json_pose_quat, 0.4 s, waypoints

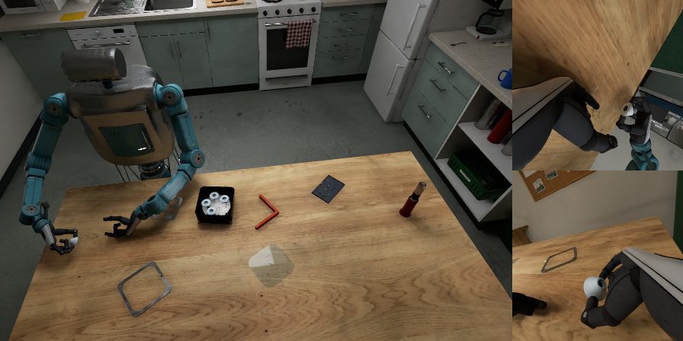R 570 -192 814, 0 86 -52, 100 1 0, 21, tips 16 22 107, 17 72 107, 6 45 63. L 522 -72 832, 0 -97 22, -38 21 90, 37, tips 15 -11 125, 15 -83 126, 6 -43 74. Base. Camera 1250 499 1902, -66 6 -75, 12 99 -3
{"right": {"position": [0.570, -0.192, 0.814], "rotation": [0.347, -0.614, -0.618, -0.347], "gripper": 0.021, "thumb": [0.016, 0.022, 0.107], "index": [0.017, 0.072, 0.107], "middle": [0.006, 0.045, 0.063]}, "left": {"position": [0.522, -0.072, 0.832], "rotation": [0.768, 0.611, -0.120, 0.152], "gripper": 0.037, "thumb": [0.015, -0.011, 0.125], "index": [0.015, -0.083, 0.126], "middle": [0.006, -0.043, 0.074]}, "base": [0.000, 0.000, 0.000]}

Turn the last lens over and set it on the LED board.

{"right": {"position": [0.540, -0.188, 0.824], "rotation": [0.439, -0.555, -0.555, -0.436], "gripper": 0.007, "thumb": [0.017, 0.030, 0.104], "index": [0.018, 0.064, 0.105]}, "left": {"position": [0.522, -0.120, 0.827], "gripper": 0.038, "index": [0.015, -0.084, 0.126], "middle": [0.006, -0.044, 0.074]}}
